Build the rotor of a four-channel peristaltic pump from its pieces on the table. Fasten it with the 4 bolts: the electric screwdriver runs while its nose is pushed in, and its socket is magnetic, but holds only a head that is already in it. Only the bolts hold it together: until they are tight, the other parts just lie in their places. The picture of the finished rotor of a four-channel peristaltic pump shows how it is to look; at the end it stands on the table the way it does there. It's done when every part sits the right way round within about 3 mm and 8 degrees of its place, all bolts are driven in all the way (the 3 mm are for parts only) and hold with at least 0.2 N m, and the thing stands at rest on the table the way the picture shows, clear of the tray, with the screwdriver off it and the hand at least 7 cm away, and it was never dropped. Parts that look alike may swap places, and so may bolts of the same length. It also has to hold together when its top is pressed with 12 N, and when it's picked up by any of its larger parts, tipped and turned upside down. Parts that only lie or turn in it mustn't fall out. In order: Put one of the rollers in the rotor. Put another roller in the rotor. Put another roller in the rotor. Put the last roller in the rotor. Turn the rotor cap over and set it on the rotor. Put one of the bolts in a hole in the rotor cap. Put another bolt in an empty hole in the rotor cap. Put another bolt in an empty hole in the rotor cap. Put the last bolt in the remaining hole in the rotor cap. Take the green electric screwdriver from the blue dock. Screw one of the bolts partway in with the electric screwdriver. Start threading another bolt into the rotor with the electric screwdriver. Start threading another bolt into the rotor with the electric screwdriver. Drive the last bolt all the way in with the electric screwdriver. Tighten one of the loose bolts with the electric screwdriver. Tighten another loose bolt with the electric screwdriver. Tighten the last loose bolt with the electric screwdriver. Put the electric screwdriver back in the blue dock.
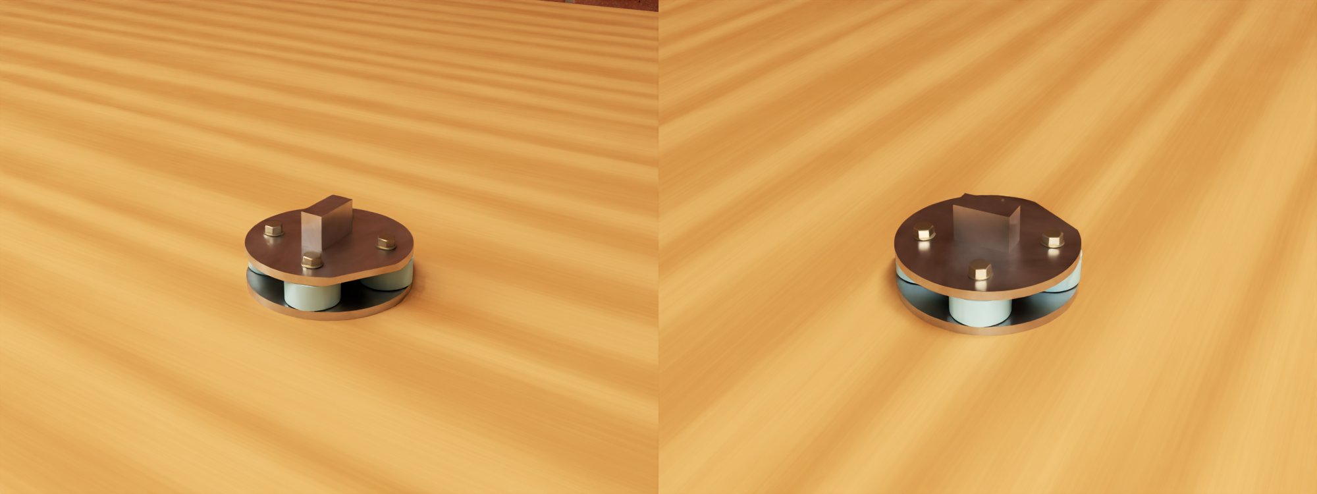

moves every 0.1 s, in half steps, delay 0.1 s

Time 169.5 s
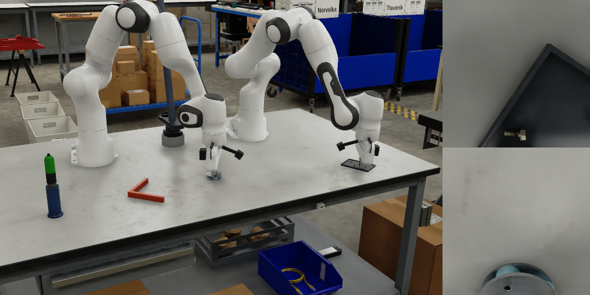C520 R495684687501600500491500400007e428545712 L640687715495600500509500600002e568555752

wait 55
R497502501
R497500501
hold
hold
hold
R500502500
hold
hold
hold
hold
hold
hold
hold
hold
hold
hold
hold
hold
hold
hold
hold
hold
hold
hold
hold
hold
hold
hold
hold
hold
hold
hold
hold
hold
hold
hold
hold
hold
hold
hold
hold
hold
hold
hold
hold
hold
hold
hold
R500502500500500500514
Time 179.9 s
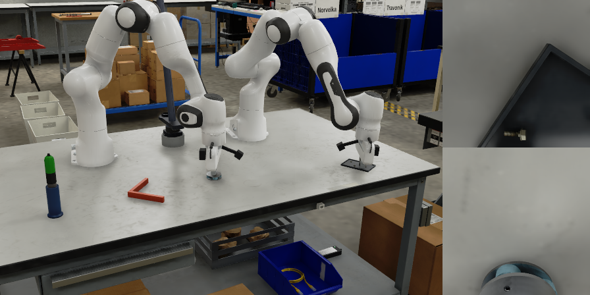C520 R495684687501600500491500400007e428545712 L640687715495600500509500600002e568555752

R500502500500500500509 L497484501
L493464500
L475452495498508503500
R500498500 L452456492496516507500
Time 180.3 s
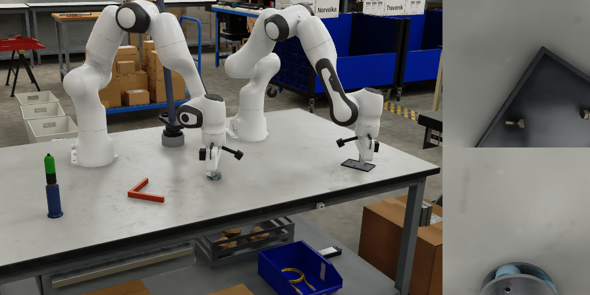C520 R495685687500600500491500400016e428545712 L639682715495600500509501600002e566553753

R500482500 L439464490493524510500
R501462498500498500500 L438474492491528513500
R507442500501494496500 L438480492488532514500
R508434503503488492497 L441480494488532514500
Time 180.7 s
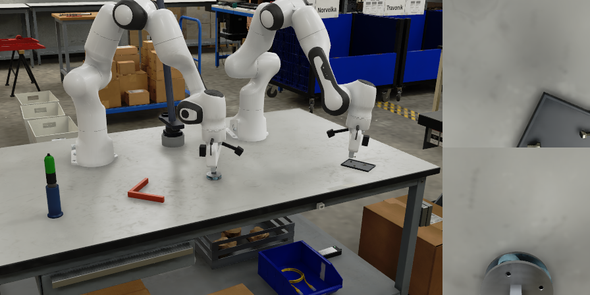C520 R495679687501600500492500400016e426543713 L626676713487599496527508596002e562545760

R511432505505480489507 L444482494487532513500
R513432506506474487500 L448486491485530514500
R513434509506470485500 L448490491485530514500
R514436507505470482500 L448490491485530512500
